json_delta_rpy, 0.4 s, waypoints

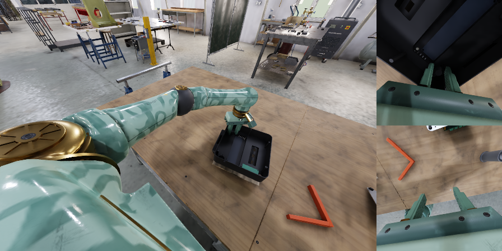R 420 -360 221, 0 0 -100, 0 -100 0, 67. L 635 183 46, -2 -1 -100, -73 68 1, 28. Base. Head 43 46. Camera 154 55 544, 51 48 -72, 68 -73 0

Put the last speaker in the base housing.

{"right": {"position": {"x": 0.3, "y": 0.1, "z": -0.1}}, "left": {"position": {"x": 1.2, "y": -2.4, "z": -1.2}, "rotation": {"roll": 0.1, "pitch": -0.3, "yaw": 0.0}, "grip": 0.24}, "base": {"forward": 0.0, "left": -0.2, "turn_left": 0.0}}
